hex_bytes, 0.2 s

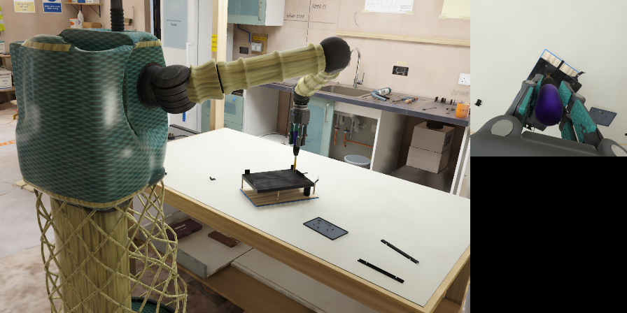R 308 566 1819, 0 100 -2, 62 -1 -79, 32. Base. Camera 800, 1 34 94, 100 -4 0

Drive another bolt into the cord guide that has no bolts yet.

804813804800800800FEF800800800
